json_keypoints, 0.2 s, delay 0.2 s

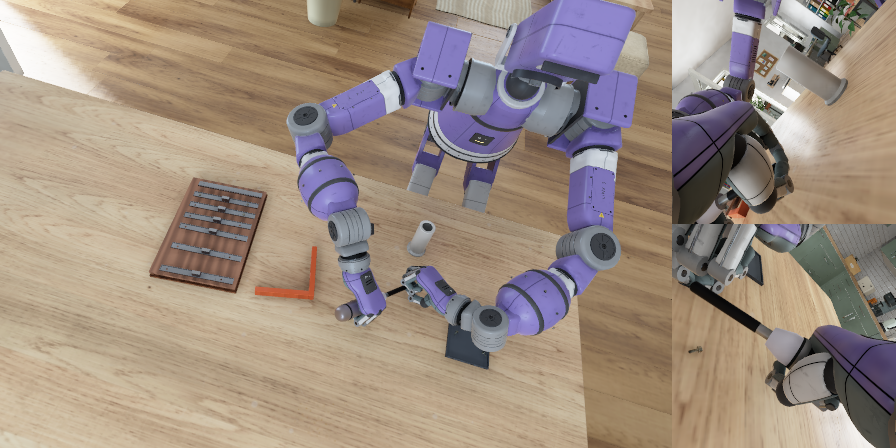R 614 -201 29, 28 -13 -95, 54 84 5, 0, tips 36 63 103, 20 36 70, 5 35 69, -9 32 64. L 499 -113 24, -8 -59 -81, 71 53 -46, 0, tips 17 -42 107, 19 -51 108, 7 -45 63, -10 -43 57. Base. Camera 1021 -255 902, -59 -5 -81, -26 96 13
{"right": {"points": [580.8, -185.7, 143.3, 608.6, -209.1, 28.5, 619.4, -192.3, 29.5], "thumb": [35.7, 63.2, 102.6], "index": [19.9, 36.1, 69.7], "middle": [5.1, 35.3, 69.0], "ring": [-9.0, 31.8, 64.3]}, "left": {"points": [508.6, -42.6, 120.9, 506.1, -107.8, 19.6, 491.9, -118.4, 28.8], "thumb": [17.0, -41.5, 106.5], "index": [19.3, -50.6, 107.6], "middle": [6.8, -45.2, 63.5], "ring": [-10.3, -42.5, 56.5]}, "base": [0.0, 0.0, 0.000]}

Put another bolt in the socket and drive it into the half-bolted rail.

{"right": {"points": [580.4, -185.5, 144.6, 608.2, -208.8, 29.8, 619.0, -192.0, 30.7], "thumb": [34.8, 65.5, 101.3], "index": [21.2, 46.1, 56.9], "middle": [5.6, 43.3, 58.6], "ring": [-9.8, 41.7, 53.2]}, "left": {"points": [500.7, -69.0, 135.7, 507.3, -106.5, 21.4, 493.4, -119.8, 26.7], "thumb": [19.1, -52.1, 99.7], "index": [21.4, -41.4, 101.8], "middle": [6.9, -45.2, 63.7], "ring": [-10.4, -42.4, 56.7]}, "base": [-0.1, 0.0, 0.000]}
